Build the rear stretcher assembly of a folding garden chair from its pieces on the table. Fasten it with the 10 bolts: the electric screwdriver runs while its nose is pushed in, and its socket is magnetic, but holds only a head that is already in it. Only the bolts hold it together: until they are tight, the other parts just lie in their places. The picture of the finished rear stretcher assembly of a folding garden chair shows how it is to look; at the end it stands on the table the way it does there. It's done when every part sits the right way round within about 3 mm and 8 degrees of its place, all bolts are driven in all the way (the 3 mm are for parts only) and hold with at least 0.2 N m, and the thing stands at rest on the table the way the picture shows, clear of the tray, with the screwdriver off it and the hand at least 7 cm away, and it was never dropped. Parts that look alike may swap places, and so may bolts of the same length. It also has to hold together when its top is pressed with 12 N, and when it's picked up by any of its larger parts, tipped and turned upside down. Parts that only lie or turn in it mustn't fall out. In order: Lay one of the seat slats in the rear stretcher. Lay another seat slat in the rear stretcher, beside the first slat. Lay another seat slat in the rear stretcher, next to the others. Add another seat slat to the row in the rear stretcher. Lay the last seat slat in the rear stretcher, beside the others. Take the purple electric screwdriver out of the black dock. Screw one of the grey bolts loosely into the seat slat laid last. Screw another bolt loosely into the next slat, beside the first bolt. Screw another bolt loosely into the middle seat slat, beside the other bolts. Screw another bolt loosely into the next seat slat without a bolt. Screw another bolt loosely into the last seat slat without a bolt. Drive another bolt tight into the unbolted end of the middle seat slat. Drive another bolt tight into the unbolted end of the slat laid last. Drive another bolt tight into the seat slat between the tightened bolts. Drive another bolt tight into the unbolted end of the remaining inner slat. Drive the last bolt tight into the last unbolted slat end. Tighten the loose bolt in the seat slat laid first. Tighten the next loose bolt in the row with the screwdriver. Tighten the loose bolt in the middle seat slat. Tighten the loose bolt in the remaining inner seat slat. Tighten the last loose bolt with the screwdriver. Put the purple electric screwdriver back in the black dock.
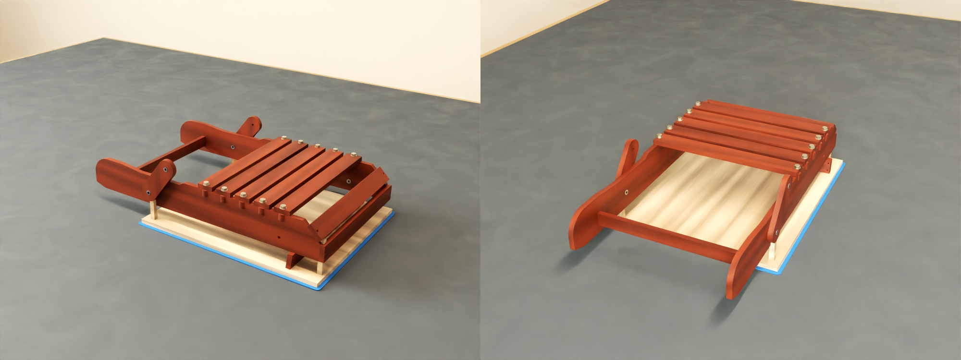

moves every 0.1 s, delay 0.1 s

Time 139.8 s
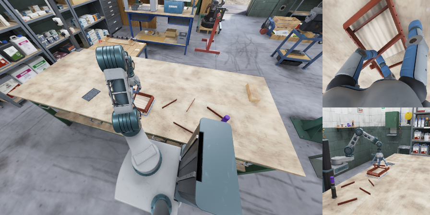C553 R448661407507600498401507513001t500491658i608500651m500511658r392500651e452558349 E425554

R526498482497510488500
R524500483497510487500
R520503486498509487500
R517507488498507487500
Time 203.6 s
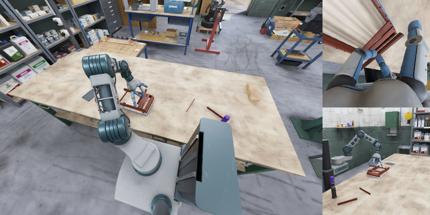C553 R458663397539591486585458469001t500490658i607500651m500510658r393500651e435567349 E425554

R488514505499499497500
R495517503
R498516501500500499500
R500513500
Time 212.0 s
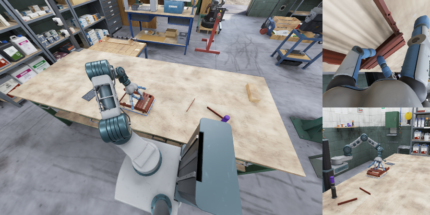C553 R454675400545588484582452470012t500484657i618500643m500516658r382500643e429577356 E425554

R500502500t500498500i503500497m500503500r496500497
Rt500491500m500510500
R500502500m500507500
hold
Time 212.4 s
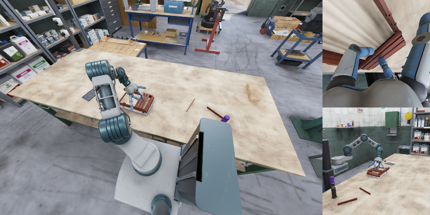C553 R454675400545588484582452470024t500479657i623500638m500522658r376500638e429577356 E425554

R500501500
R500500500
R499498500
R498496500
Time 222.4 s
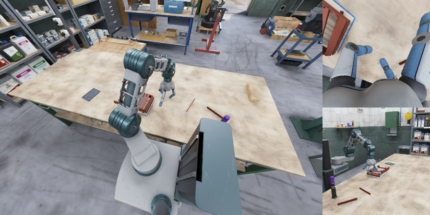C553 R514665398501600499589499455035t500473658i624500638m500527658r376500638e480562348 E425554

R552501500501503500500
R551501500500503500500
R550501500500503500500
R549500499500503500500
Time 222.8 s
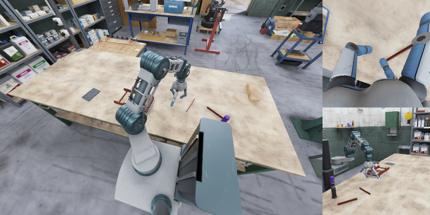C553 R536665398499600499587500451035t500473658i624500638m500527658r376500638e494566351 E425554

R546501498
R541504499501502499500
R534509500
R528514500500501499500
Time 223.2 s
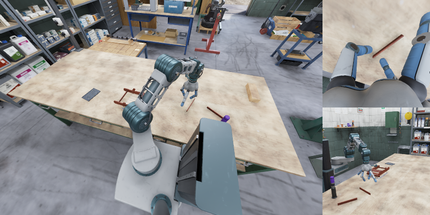C553 R556666397499600499585500448035t500473658i624500638m500527658r376500638e508572353 E425554

R521520500
R513525500
R507526500
R503524500
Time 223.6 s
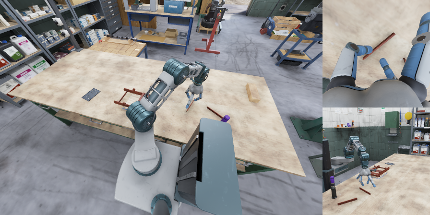C553 R565674397499600499585500447035t500473658i624500638m500527658r376500638e516578355 E425554

R501520500
R500514500
R500509500
hold
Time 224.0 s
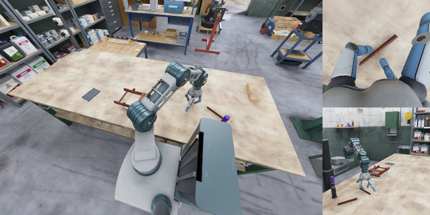C553 R566683397500600499585500447035t500473658i624500638m500527658r376500638e519582357 E425554

hold
hold
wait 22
R500500498500501500500
R499501496500502500500
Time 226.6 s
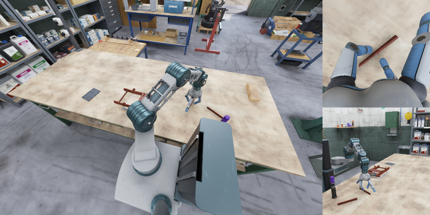C553 R567684397500600499585500447035t500473658i624500638m500527658r376500638e519583357 E425554

R498504495500503500500
R499507496501504500500
R499510497
R499511498500501501500
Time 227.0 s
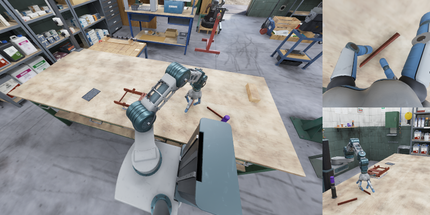C553 R566685395500600500583500443035t500473658i624500638m500527658r376500638e519583356 E425554

R500509499
R501506500
R500504500t500505500m500494500
hold
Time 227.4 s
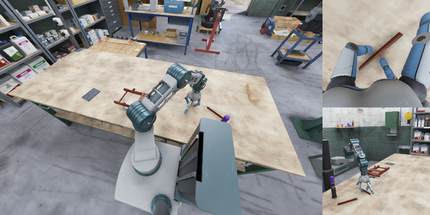C553 R566689395499600500582501443035t500473658i624500638m500527658r376500638e520585357 E425554

Rt500505500
Rt500505500m500494500
Rt500505500m500494500
Rt500505500m500494500
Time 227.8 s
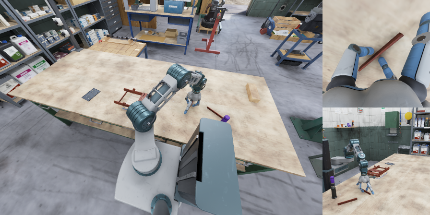C553 R566690395499600500582501443024t500479658i624500638m500521658r376500638e520585357 E425554

Rt500505500m500494500
Rt500505500m500494500
Rt500505500m500494500
Rt500505500m500494500
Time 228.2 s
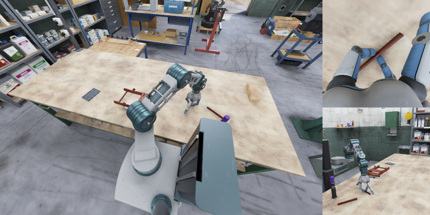C553 R566690395499600500582501443010t500485658i624500638m500514658r376500638e520585357 E425554

Rt500505500m500494500
Rt500506500m500497500
Rt500503498i499500501m500495497
Rt500503497i495500504m500492495r504500503
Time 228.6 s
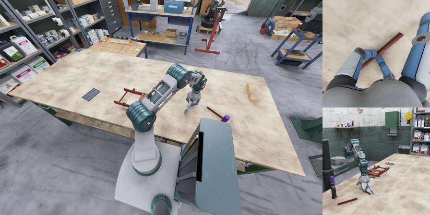C553 R566690395499600500582501443002t500489659i624500638m500511659r376500638e520585357 E425554

Ri494500505m500491494r506500505
Rt500506497i493500505m500490495r507500506
R500499500t500506498i494500505m500491496r507500505
R500497500i495500504r507500505
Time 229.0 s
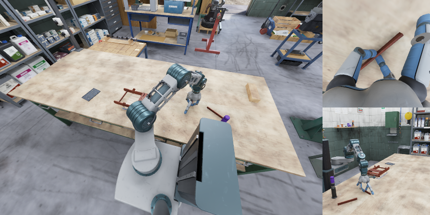C553 R566690395499600500582501443001t500489657i619500642m500509658r381500642e520585357 E425554

R500494500i496500503r507500505
R500491500i494500504r506500504
R500489500i494500504r506500504
R500487500
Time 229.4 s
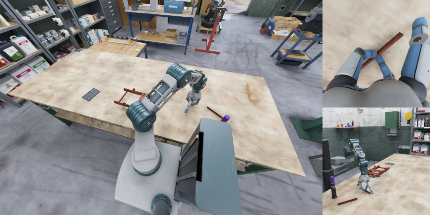C553 R566688395499600500582501443001t500490658i613500647m500510658r389500648e520584356 E425554

R500488500i496500503
R500491500
R500494500
hold
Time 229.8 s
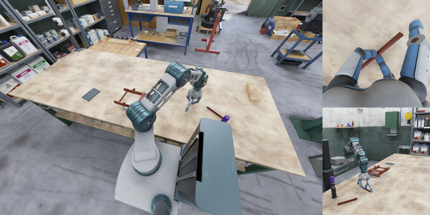C553 R566683395499600500582501443001t500490658i608500650m500510658r393500650e519581355 E425554

hold
hold
hold
hold
hold
hold
hold
R500500500
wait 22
Rm500490495
hold
hold
hold
hold
hold
hold
hold
hold
hold
hold
hold
hold
hold
R500499500
R500496500
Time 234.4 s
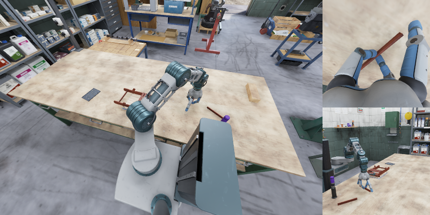C553 R566682395499600500582501443001t500490658i607500651m500509658r393500651e518581355 E425554

R500493500500499500500
R498490499500494500500
R496488500500489500500
R492488500500484500500
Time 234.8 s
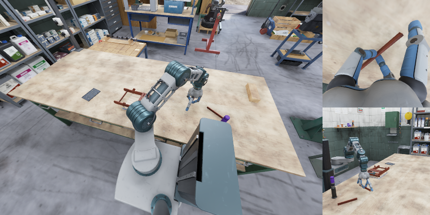C553 R566680395499600500584501446001t500490658i607500651m500509658r393500651e518579355 E425554

R488489500500480500500
R484491500500477500500
R481493500500475500500
R476495501500473500500
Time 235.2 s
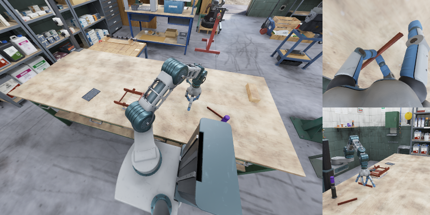C553 R561675395499600500596501472001t500490658i607500651m500509658r393500651e513575354 E425554

R472495502499471499500
R468496502499469498500
R466497502498467498500
R463496502498466498500
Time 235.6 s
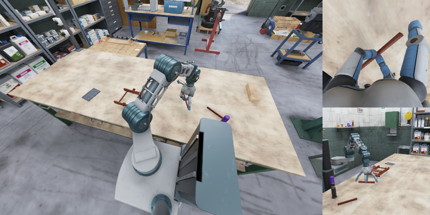C553 R549673396501600500599499515001t500490658i607500651m500509658r393500651e504570353 E425554

R461495503497465498500
R460495502497464497500
R460495502496463497500
R460495502495462497500
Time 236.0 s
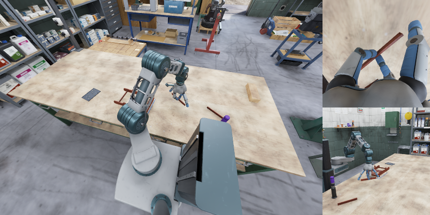C553 R533671397506600498578497563001t500490658i607500651m500509658r393500651e492566352 E425554

R460496502495462497500
R460496502494463497500
R459496502493463497500
R459495502493463498500
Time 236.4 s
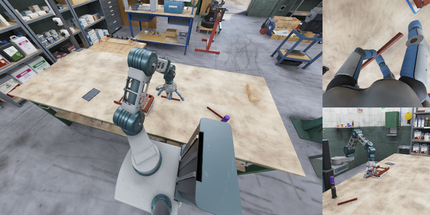C553 R516669398512599496532500595001t500490658i607500651m500509658r393500651e479562351 E425554

R460494502492464498500
R460495502492465497500
R459496503492466497500
R459496502491467497500
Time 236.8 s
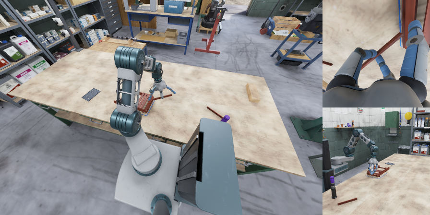C553 R499667399519598493478511597001t500490658i607500651m500509658r393500651e467560350 E425554

R460496502490469497500
R459496502490471498500
R459495502491473498500e472505500
R460495501491476498500
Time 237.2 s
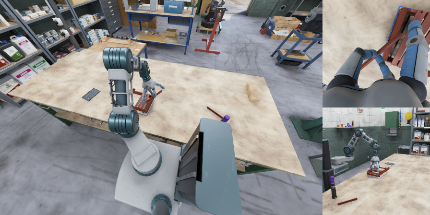C553 R482665400526596490437524574001t500490658i607500651m500509658r393500651e456560350 E425554

R461496501491478497500
R465498502492480497500
R468498503493483498500
R470498502494488498500
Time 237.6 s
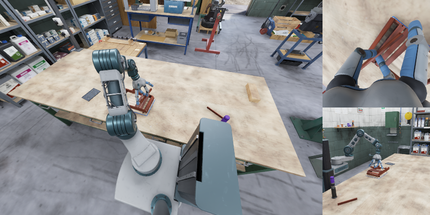C553 R465663401533594488418535545001t500490658i607500651m500509658r393500651e445563351 E425554

R473499502496493497500
R476502501498497497500
R479505501498499497500
R484507501499500497500
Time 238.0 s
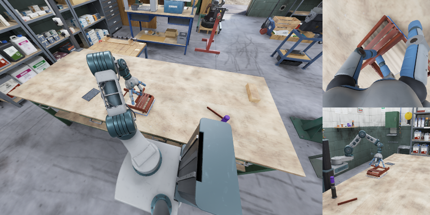C553 R454663402538592487414540532001t500490658i607500651m500509658r393500651e437566353 E425554

R488510501499500497500
R492512500
R495513499500500498500
R498512499
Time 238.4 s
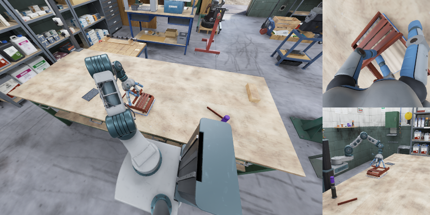C553 R448667402541590485416544531001t500490658i607500651m500509658r393500651e432571356 E425554

R499511500
R501509500
R500506500
R500503500
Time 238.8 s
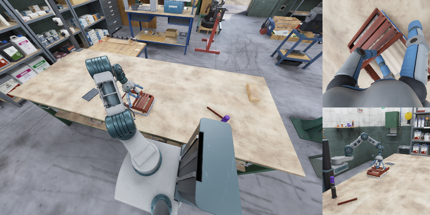C553 R448672402543589485416545531001t500490658i607500651m500509658r393500651e431573357 E425554

hold
hold
hold
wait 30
R500502500
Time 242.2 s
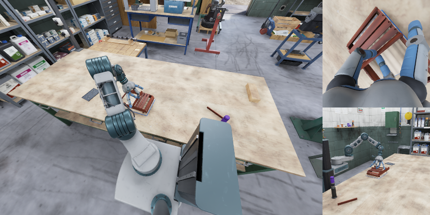C553 R448673402542589485416545531001t500490658i607500651m500509658r393500651e431574357 E425554

R500503500499500500500
R501503499
R501503499
R500502499
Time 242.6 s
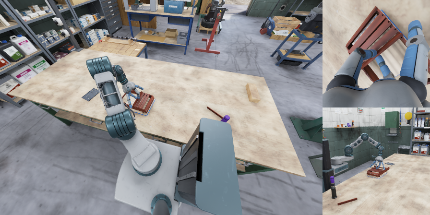C553 R448674402542589484416545530001t500490658i607500651m500509658r393500651e431574358 E425554

R499502500
hold
R500501500
hold
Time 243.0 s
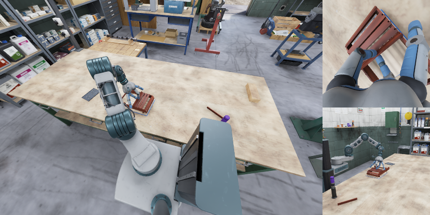C553 R448674402542589484416545531000t500490658i607500651m500509658r393500651e431575358 E425554

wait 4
Rt500504498m500493497
Rt500501499m500498499
R500502500t500499500m500501500
Rt500497500m500503500
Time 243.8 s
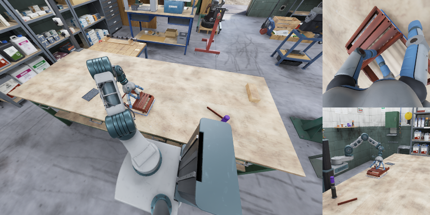C553 R448674402542589484416545530001t500489658i607500651m500509659r393500651e431575358 E425554

R501501500t500495500m500505500
hold
Rt500499500i504500497r496500498
Ri510500493m500501499r490500493
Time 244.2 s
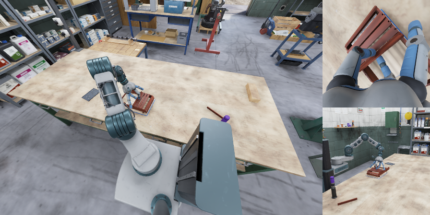C553 R448675402542589484416545530010t500485658i607500651m500514659r393500651e431575358 E425554

Rt500497500i513500491m500504499r487500491
R500501500i511500492r489500491
Rt500496500i508500493m500505500r492500493
R500501500t500494500i505500496m500506500
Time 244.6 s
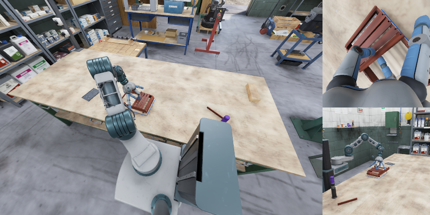C553 R448675402542589484416545530015t500483658i619500643m500517658r381500643e431575358 E425554

R500502500i503500497r497500497
Rt500492500m500508500
R499501500
R499501499i501500499
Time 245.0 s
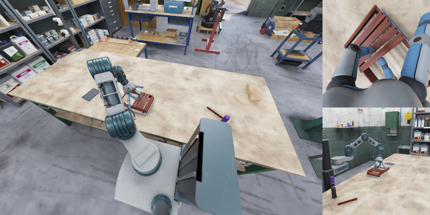C553 R448676402542589484416545530027t500476658i623500639m500523658r377500639e431575358 E425554

hold
R500499500
R499497501
R498495501
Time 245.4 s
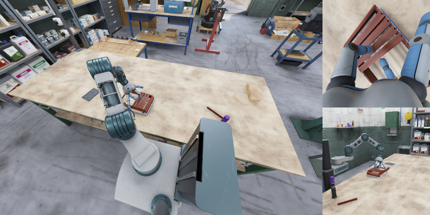C553 R448676402542589484416545530036t500472658i624500638m500527658r376500638e430575358 E425554

R498494501
R498496500
R499499500
hold
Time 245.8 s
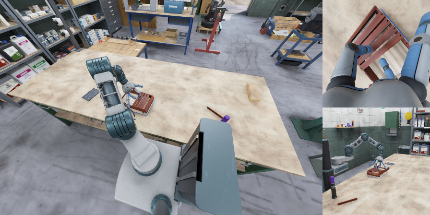C553 R447674402542589484416545530036t500472658i624500638m500527658r376500638e430575358 E425554

hold
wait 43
R500498500501501501500
R500496500501501503500
R500494500502500505500
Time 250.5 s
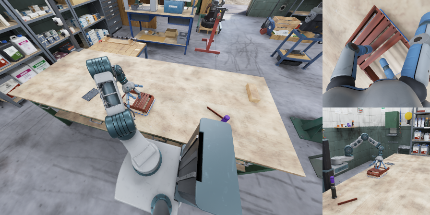C553 R447673402541590485416544531036t500472658i624500638m500527658r376500638e431574358 E425554

R501492501502500507500
R501488500503500510500
R501486500504500512500
R500485499504500512500
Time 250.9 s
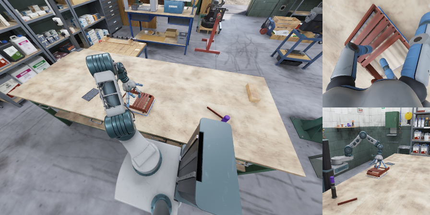C553 R447670402530595489411533533036t500472658i624500638m500527658r376500638e435568354 E425554

R500486499504500511500
R500487500504500511500
R501485500504500513500
R501484500504500513500
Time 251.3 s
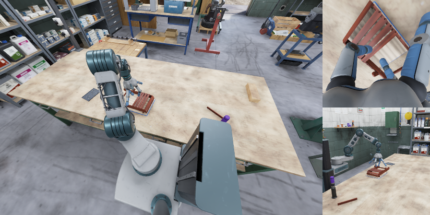C553 R446664403515599495407515534036t500472658i624500638m500527658r376500638e443561347 E425554

R501486500503500512500
R501486500502500508500
R501485501
R500481500500502501500
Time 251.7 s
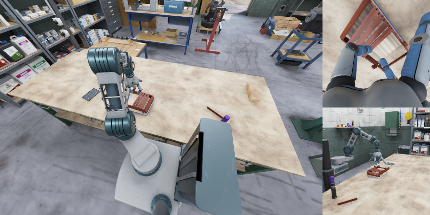C553 R446657403501600500406501535036t500472658i624500638m500527658r376500638e449556341 E425554

R500476501500504501500
R504472500500506500500
R509470498499508500500
R515472497499510500500
